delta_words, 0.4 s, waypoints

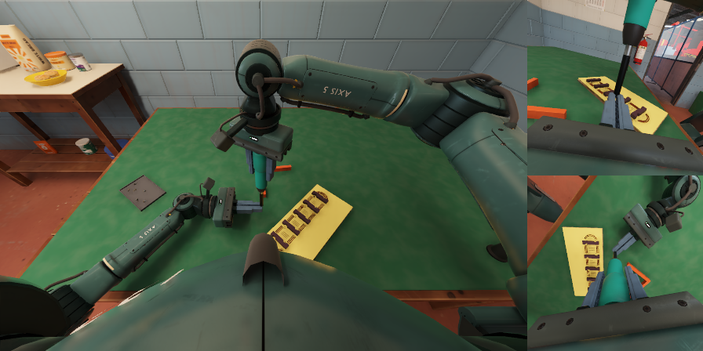R -5 292 277, 0 100 0, -87 0 50, 35. L -15 444 276, 100 3 0, 0 0 -100, 2. Base. Head 0 48. Camera 519, 0 74 67, 100 0 0

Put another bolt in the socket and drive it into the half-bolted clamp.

R down 2 tipaway 0 close 34 L right 1 up 1 near 1 open 7 B500500500 E499500
